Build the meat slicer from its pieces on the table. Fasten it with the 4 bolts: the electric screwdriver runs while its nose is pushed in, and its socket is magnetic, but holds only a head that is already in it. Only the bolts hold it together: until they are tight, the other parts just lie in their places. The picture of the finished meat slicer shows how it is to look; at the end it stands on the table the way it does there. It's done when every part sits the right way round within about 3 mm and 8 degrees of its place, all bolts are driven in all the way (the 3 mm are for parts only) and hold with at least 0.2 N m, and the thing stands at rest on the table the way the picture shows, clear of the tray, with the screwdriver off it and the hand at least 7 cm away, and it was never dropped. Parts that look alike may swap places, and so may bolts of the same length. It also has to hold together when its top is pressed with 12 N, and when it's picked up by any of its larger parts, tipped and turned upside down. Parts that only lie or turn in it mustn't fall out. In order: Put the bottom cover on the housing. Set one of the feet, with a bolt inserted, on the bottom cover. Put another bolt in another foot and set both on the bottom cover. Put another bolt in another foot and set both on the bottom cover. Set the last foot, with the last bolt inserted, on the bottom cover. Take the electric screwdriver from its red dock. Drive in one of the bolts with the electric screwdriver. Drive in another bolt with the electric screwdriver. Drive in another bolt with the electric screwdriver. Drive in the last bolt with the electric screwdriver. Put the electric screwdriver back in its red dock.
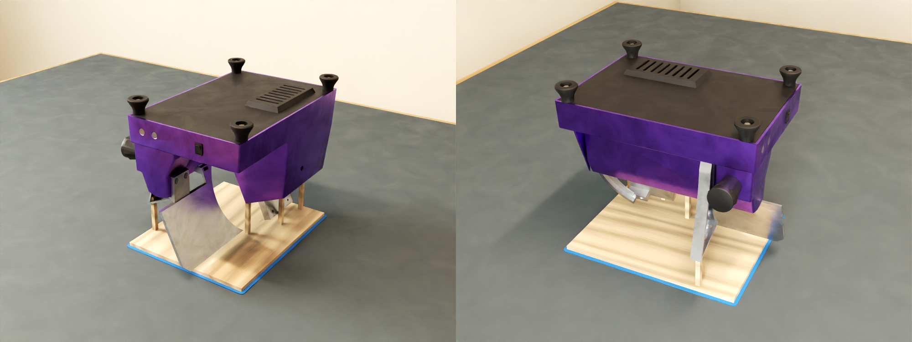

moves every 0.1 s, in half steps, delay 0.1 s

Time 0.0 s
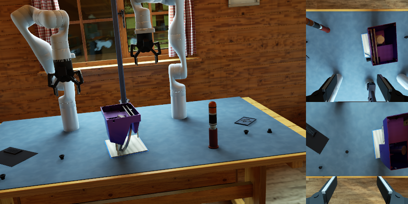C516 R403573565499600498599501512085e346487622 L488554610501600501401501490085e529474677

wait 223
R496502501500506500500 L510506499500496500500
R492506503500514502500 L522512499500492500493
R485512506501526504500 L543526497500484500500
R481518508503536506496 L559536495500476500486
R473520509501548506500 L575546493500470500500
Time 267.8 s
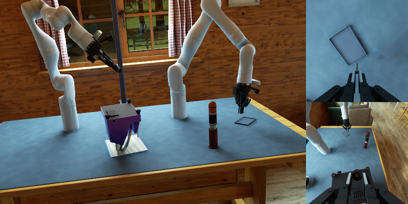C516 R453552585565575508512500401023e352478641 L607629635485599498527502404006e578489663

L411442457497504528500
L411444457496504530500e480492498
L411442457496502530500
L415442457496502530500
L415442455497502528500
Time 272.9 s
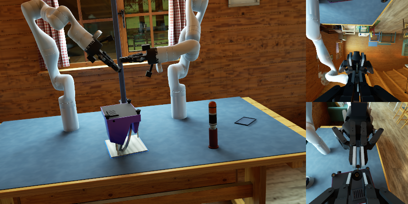C516 R453552585565575508512500401023e352478641 L461543586401504490510502401006e557485650

L490510501
L494512501
L498512500
L500510498
L500508500
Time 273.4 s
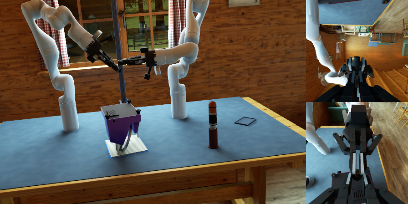C516 R453552585565575508512500401023e352478641 L459546586401504490510502401006e557486647

L500506500
L500506500
hold
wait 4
L500502500
L500498500
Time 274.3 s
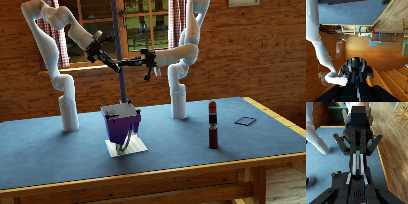C516 R453552585565576508512500401023e352478641 L459546586401503490510502401006e558486646

L498496502
L498496502
L498496504
L498500502
L500502500
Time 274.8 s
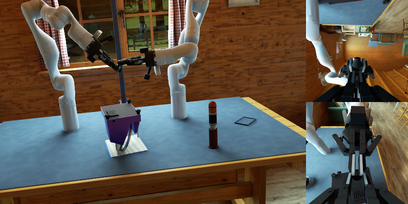C516 R453551585565575508512500401023e352478641 L458545587401504490510502401006e557486647

L500506500
L502506500
L502506498
hold
hold
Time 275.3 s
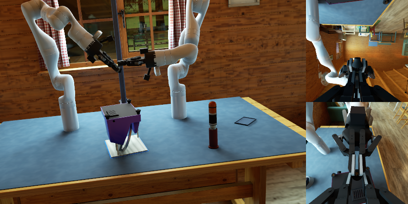C516 R453552585565575508512500401023e352478641 L458546587401503490510502400006e558486646

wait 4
L500500498
L500496498
L502488498
L506484501
L510484501
L512490499
